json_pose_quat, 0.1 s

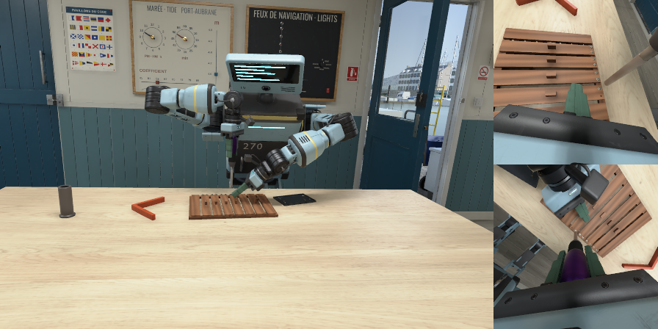R 405 -170 945, 0 -1 -100, 86 -50 0, 34. L 460 -156 797, -13 -73 -67, -98 18 -1, 0. Base. Camera 1620 -242 1194, -97 11 -23, 10 99 4
{"right": {"position": [0.405, -0.170, 0.945], "rotation": [0.002, 0.867, 0.498, -0.003], "gripper": 0.034}, "left": {"position": [0.460, -0.156, 0.797], "rotation": [0.311, 0.584, -0.703, 0.262], "gripper": 0.000}, "base": [0.000, 0.000, 0.000]}

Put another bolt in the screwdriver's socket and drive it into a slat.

{"right": {"position": [0.404, -0.171, 0.961], "rotation": [0.003, 0.867, 0.498, -0.003], "gripper": 0.000}, "left": {"position": [0.457, -0.121, 0.810], "rotation": [0.240, 0.550, -0.756, 0.262], "gripper": 0.008}}
